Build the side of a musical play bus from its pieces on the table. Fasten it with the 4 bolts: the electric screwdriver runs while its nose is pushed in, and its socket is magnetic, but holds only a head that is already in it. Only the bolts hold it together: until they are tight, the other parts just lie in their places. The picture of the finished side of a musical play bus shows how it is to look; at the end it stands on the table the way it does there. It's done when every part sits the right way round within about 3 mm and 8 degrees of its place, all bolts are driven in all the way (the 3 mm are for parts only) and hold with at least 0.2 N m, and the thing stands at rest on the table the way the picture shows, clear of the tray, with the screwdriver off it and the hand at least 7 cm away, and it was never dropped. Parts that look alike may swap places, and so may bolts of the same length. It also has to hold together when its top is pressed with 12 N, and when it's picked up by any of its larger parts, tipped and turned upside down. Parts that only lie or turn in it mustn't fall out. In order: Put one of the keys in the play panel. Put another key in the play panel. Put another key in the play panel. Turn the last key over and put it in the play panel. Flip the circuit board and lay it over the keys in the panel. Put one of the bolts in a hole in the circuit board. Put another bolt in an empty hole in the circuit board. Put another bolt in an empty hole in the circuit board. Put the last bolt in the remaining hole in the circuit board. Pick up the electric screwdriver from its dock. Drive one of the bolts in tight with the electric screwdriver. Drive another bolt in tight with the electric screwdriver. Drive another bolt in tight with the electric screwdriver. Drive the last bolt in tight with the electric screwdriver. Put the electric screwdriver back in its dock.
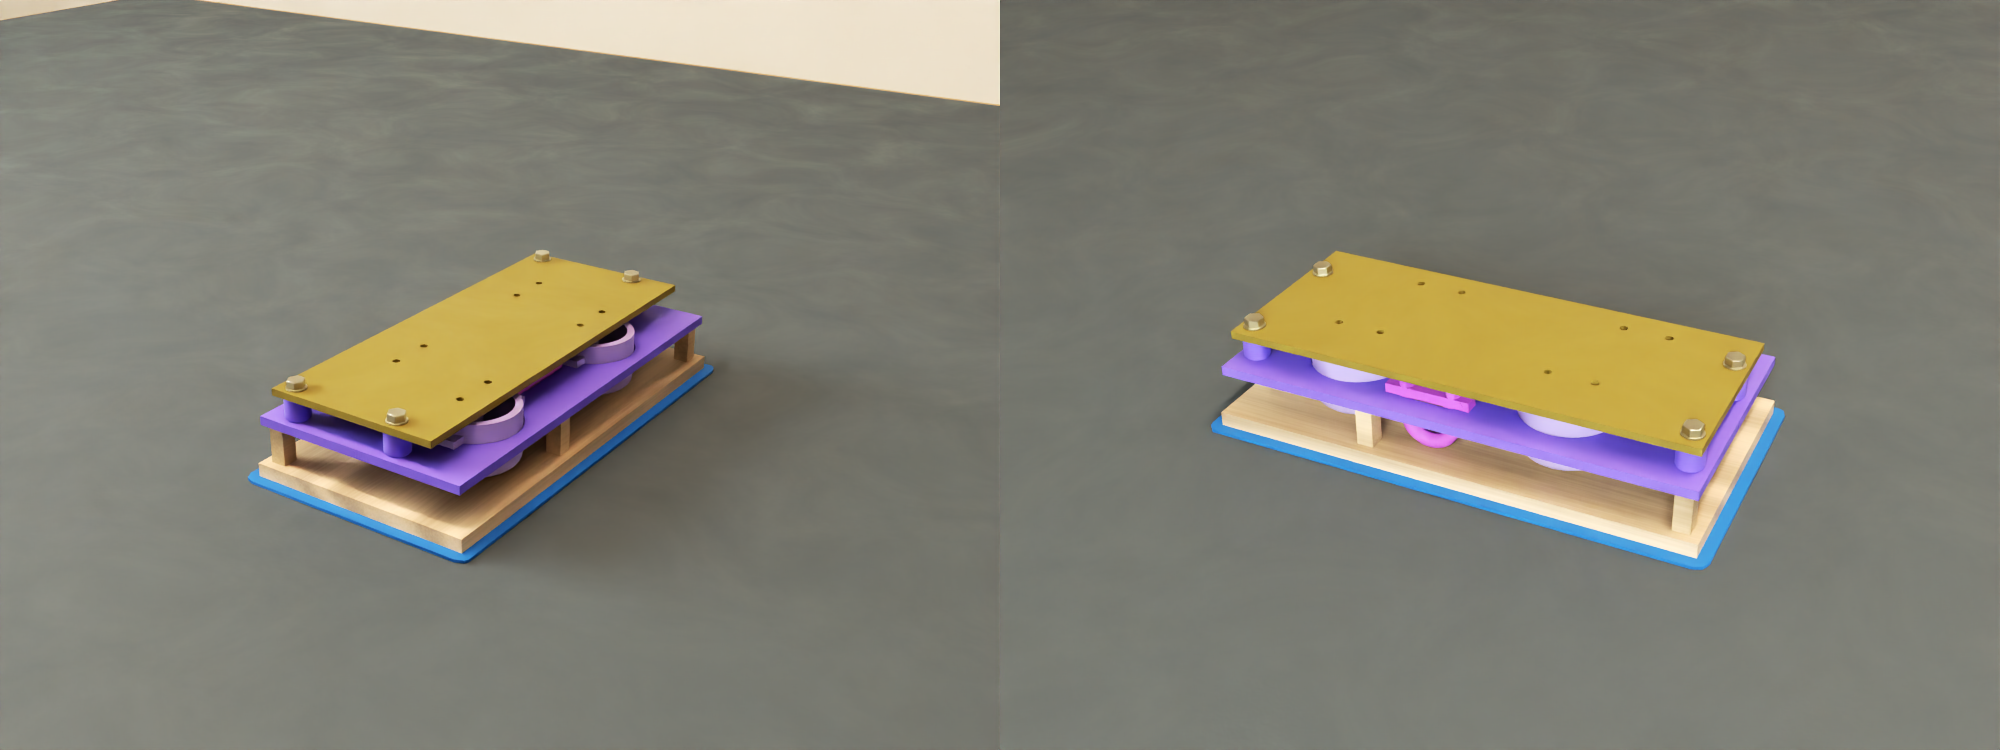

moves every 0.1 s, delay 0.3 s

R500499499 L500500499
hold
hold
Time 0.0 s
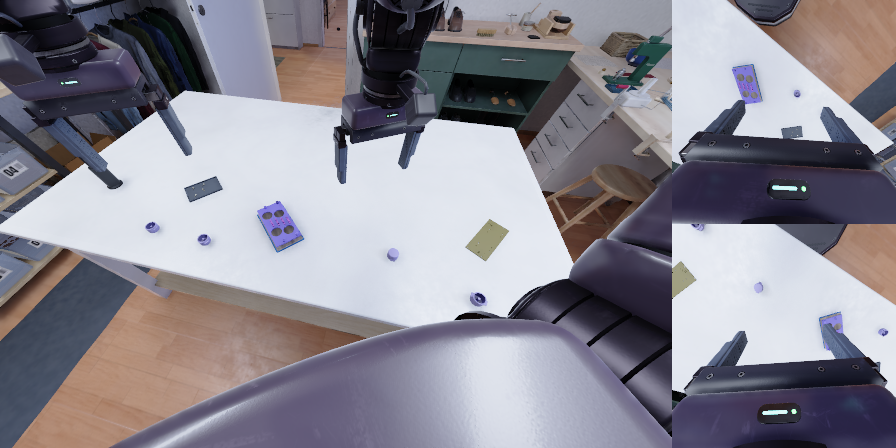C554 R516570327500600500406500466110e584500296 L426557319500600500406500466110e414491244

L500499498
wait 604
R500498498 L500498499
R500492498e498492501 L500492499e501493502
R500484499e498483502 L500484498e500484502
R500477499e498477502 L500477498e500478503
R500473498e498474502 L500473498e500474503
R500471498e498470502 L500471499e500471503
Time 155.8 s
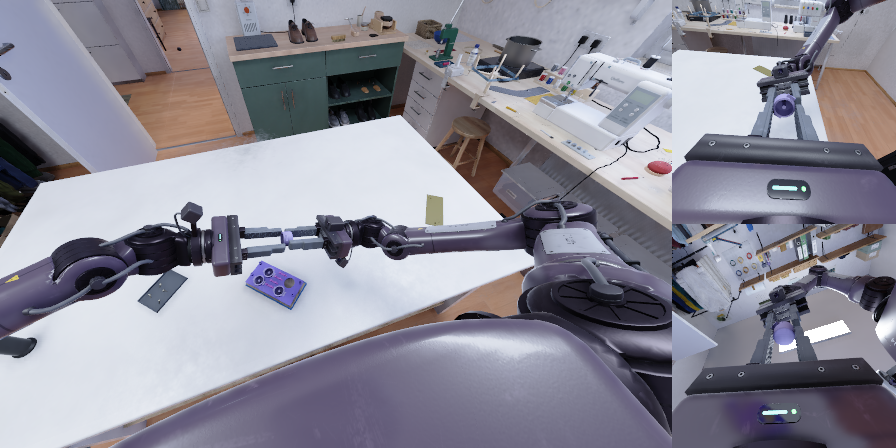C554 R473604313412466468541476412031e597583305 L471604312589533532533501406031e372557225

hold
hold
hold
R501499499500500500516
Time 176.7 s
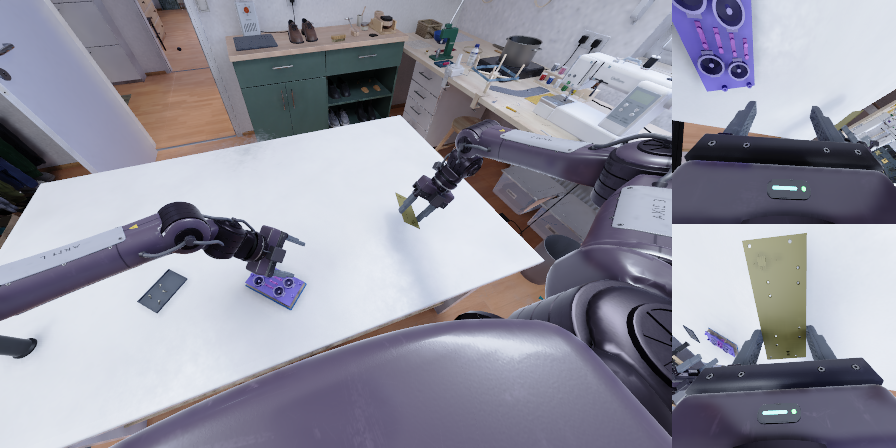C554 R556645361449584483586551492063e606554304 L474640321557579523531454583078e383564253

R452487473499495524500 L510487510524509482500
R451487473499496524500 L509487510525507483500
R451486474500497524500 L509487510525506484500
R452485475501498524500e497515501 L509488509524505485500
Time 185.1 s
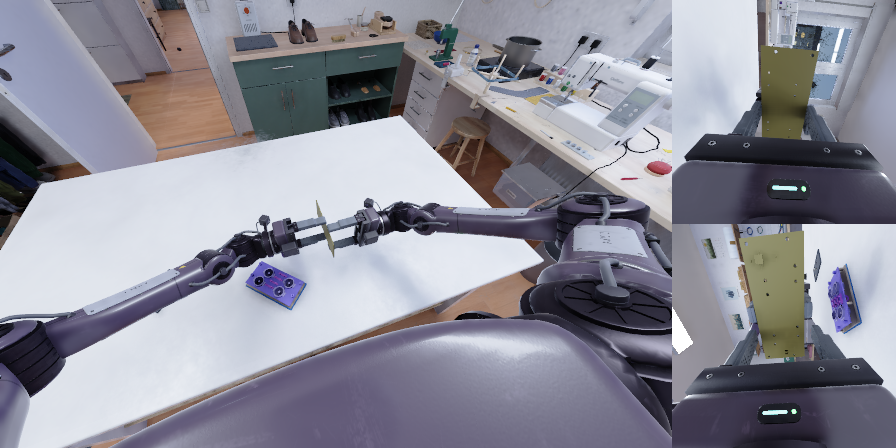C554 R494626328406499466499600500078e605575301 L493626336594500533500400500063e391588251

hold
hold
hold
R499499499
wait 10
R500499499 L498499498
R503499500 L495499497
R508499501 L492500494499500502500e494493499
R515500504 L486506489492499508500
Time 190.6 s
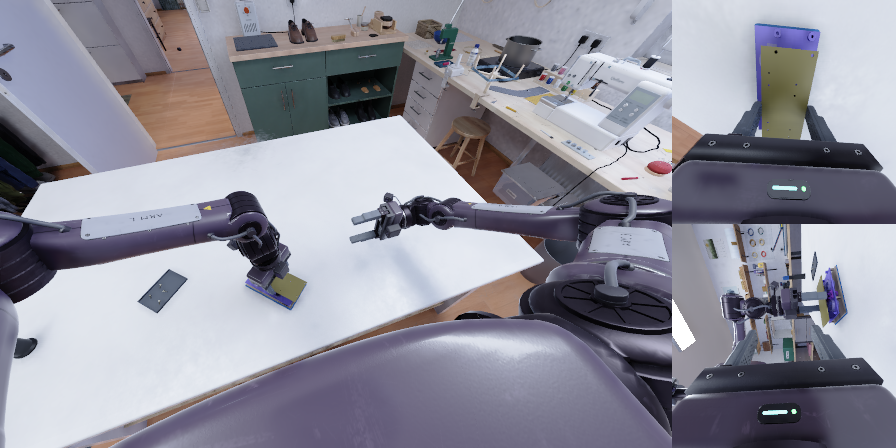C554 R510626333406499466499600500078e609571297 L458657311500600500543500590063e401558274

L492506503
L495506502
L498505501
hold
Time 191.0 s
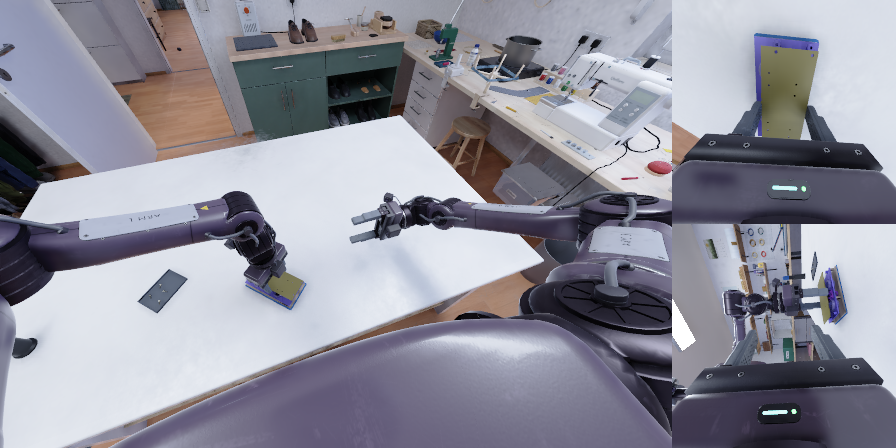C554 R510626333406499466499600500078e609571297 L455659312500600500543500590063e400558274

L500501499
L500501498
hold
hold
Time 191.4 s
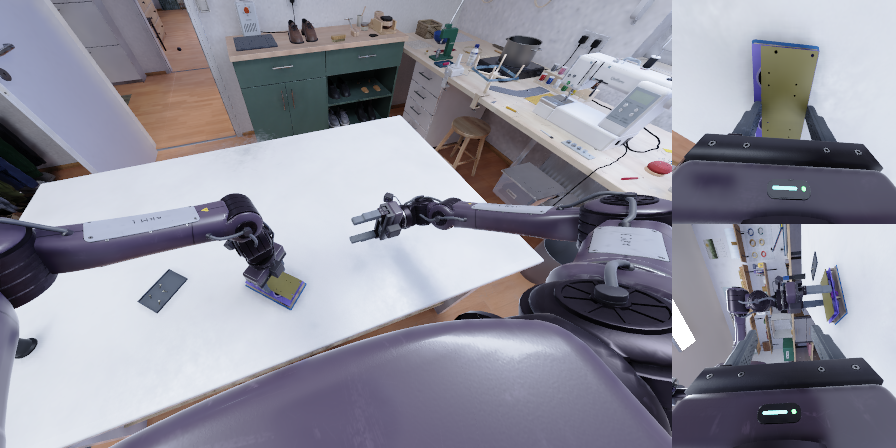C554 R510626333406499466499600500078e609571297 L454661313500600500543500590063e400559274

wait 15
L499501497
L499500497
hold
hold
hold
hold
hold
hold
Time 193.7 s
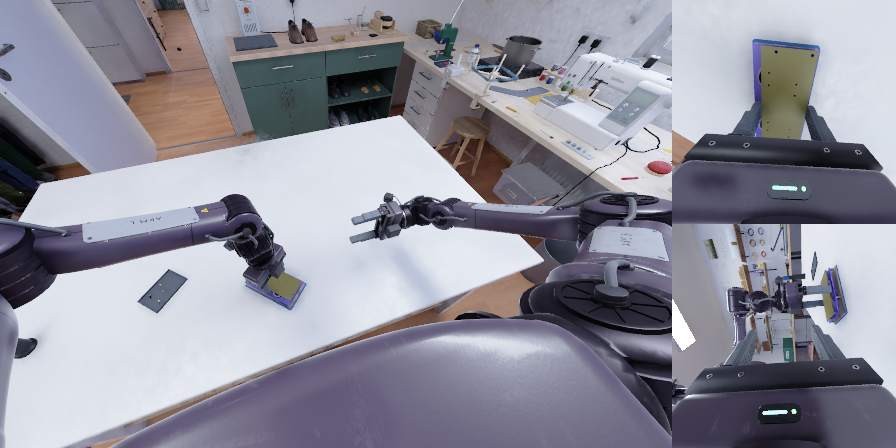C554 R510626333406499466499600500078e609571297 L454661313500600500543500590063e400559273

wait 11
L500500499500501500514
L500500499500500500511
L500500499500500500500
hold
hold
hold
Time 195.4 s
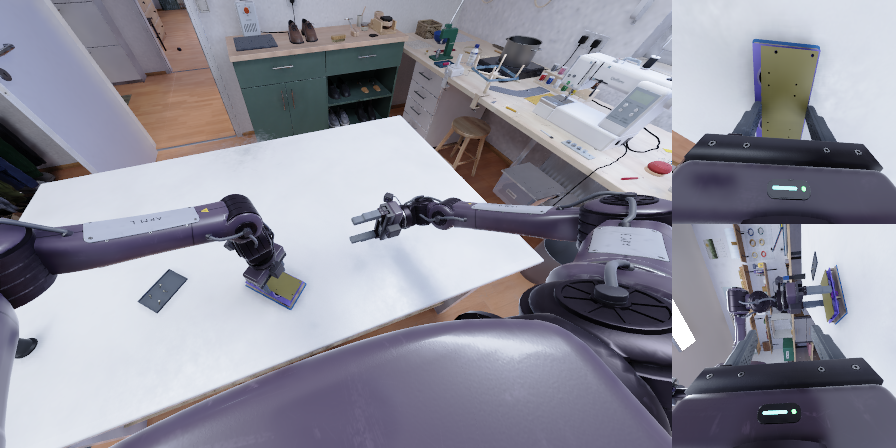C554 R510626333406499466499600500078e609571297 L454661313500600500543500590065e400559274

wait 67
L499498499
L500494499
L497488499
L488481499500499500500
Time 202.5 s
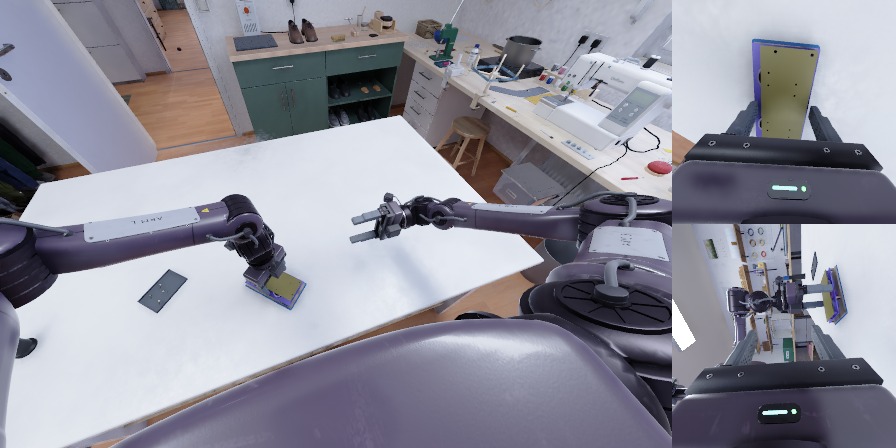C554 R510626333406499466499600500078e609571297 L454661313500600500543500590074e400559274

L477480498500498500495e485485489
Re498500503 L465489496500497500500
L456497495500496500500
L451501495500496499495
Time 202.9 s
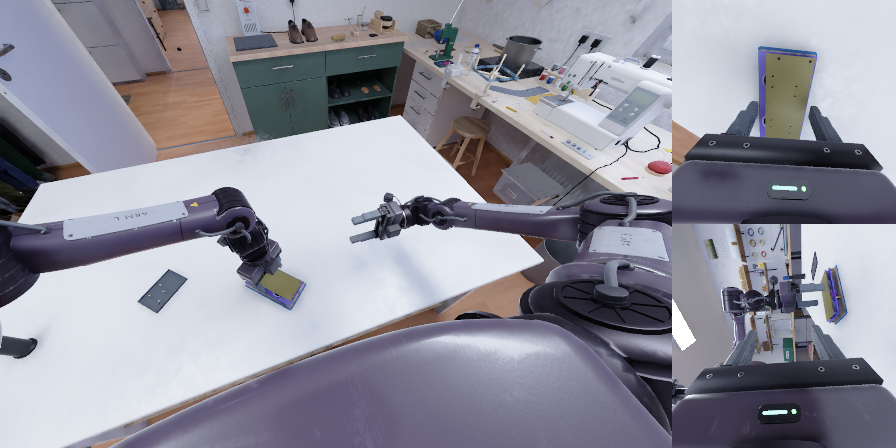C554 R510626333406499466499600500078e609571297 L451655313500600500542500591074e398557272

L451504494500496500495
L452503495500496500495
L452503495500496500495
L452504495500495500495
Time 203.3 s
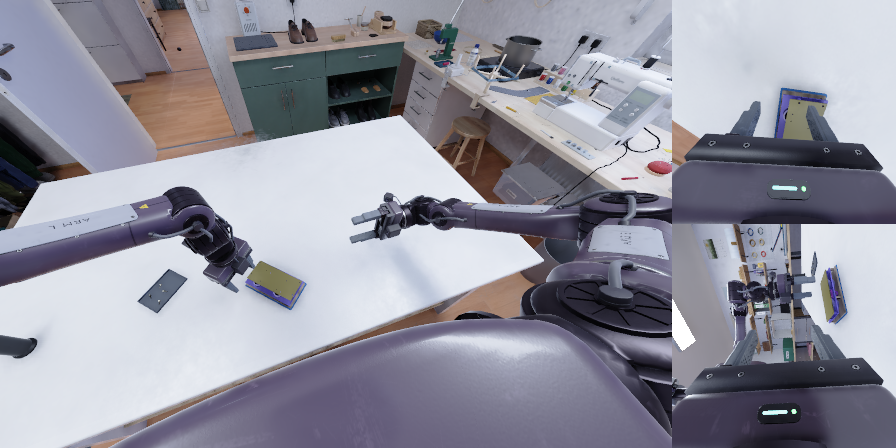C554 R510626333406499466500600500078e609571298 L431654311501600500537500593064e388553262

L453504495500495500495
L453503495500496500495
L453503495500496500495e493497486
L453503494500496501495
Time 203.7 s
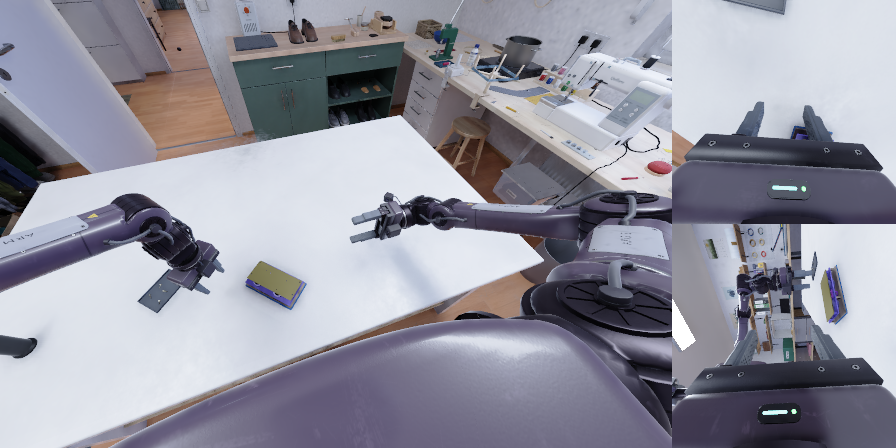C554 R510626334406499466499600500078e609571298 L410656309501600500530500595054e381553251

L454503494500496501495
L455505495500496500495
L460507496500496500495
L471507497501497500495
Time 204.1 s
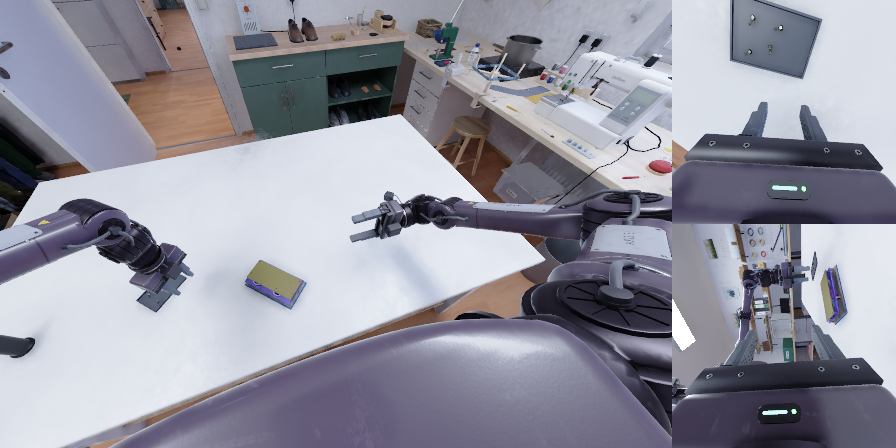C554 R510624334406499466499600500078e610570297 L387656307500600500524500597044e376551242

L483507497501498500495
L492506498500499501495
L498504499500500501495
L500502500500500500495
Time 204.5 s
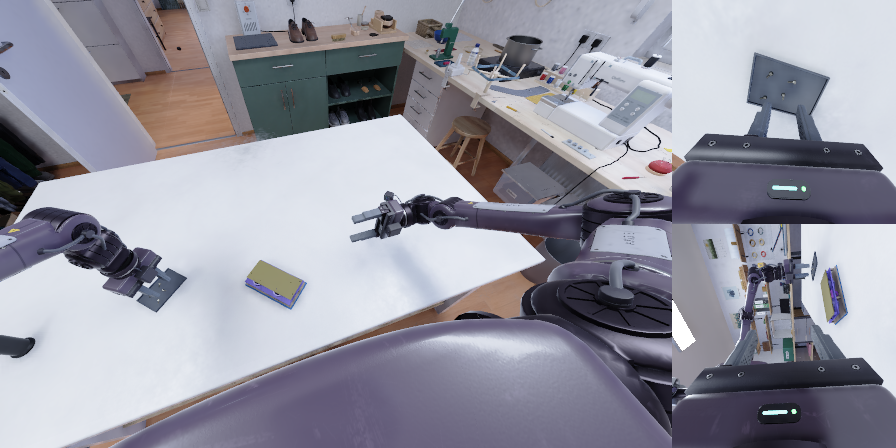C554 R510625334406500466500600500078e610570298 L373660305501600500519499598034e376553240

L501500499500500500495
L501499499500500500495
L500499499500500500495
L500499499500500500495
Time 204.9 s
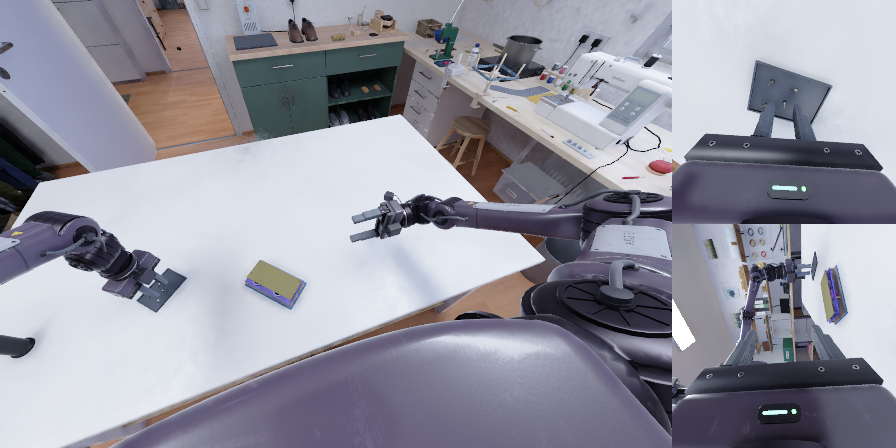C554 R510625333406499466499600500078e610570297 L373661305501600500519500598024e376554241

L501499499500500500495
L501499499501500500495
hold
hold
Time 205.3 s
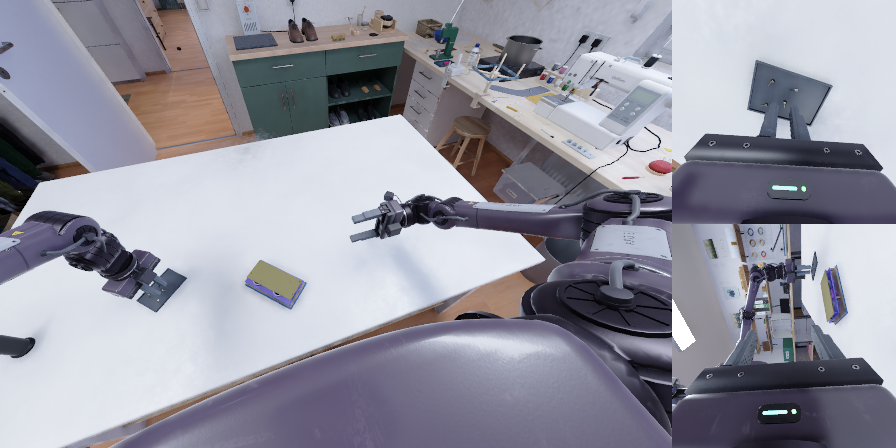C554 R510625334406499466499600500078e610570298 L373661305501600500519500598014e376554241

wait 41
L500500499
L498501499500501500500
L497502500500503500500
L495504501500504501500
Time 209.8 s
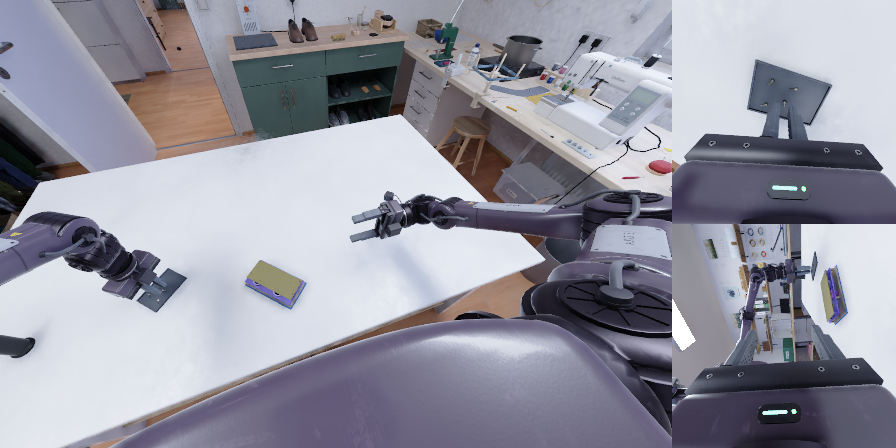C554 R510625334406499466499600500078e610570298 L373661305501600501519499598011e376554240

L494506500500504501500
L495507500500504500500
L497506500500503500500
L499505499
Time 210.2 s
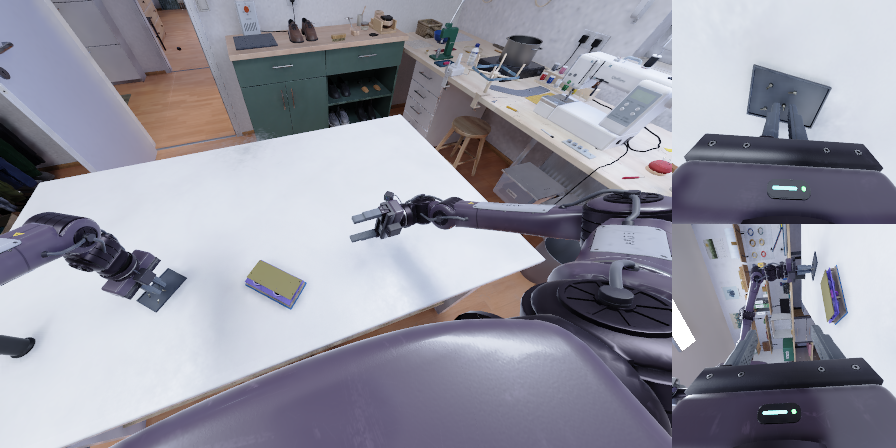C554 R510625334406499466499600500078e610570298 L371662306500600501523499597011e376554241

L500503499
L500501499500500500500
L501500499
hold
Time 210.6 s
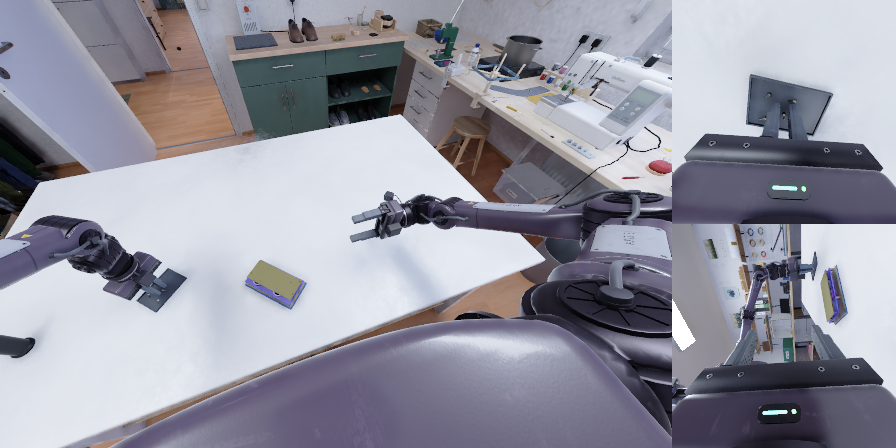C554 R510625333406499466499600500078e610570297 L370665306500600500527500596011e377556243

L501500499500500500496
hold
L500500499500500500496
L500500499500500500497
L500500499500500500497
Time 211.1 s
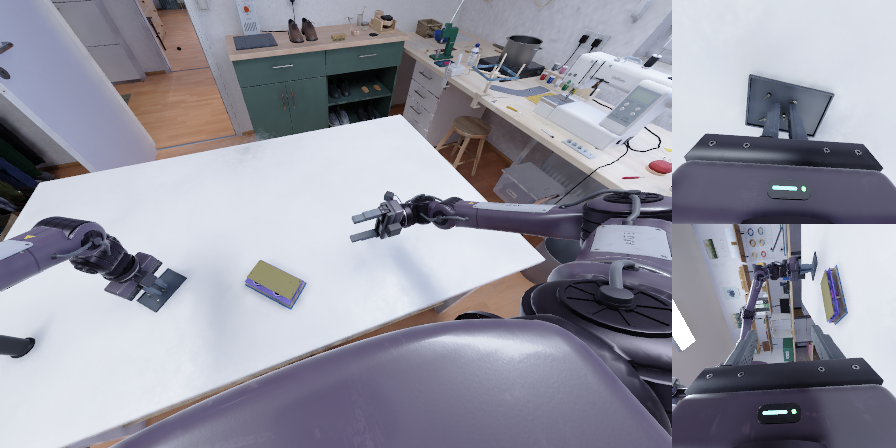C554 R510625334406499466499600500078e610570298 L370666306500600500527500596011e377556243

hold
hold
hold
hold
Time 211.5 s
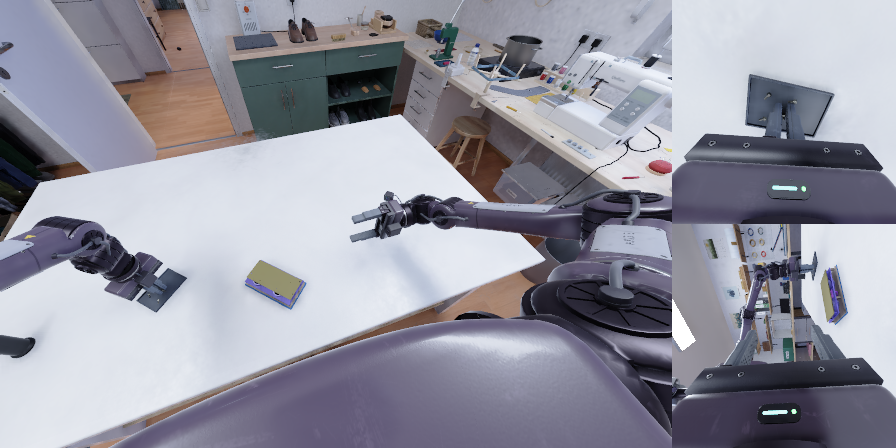C554 R510625334406499466499600500078e610570298 L370666306500600500527500596006e377556243

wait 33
L500499498
L500494498
L501487499501501500500
L509476499503506498500
L520469498505512496500
L530475498509518493500
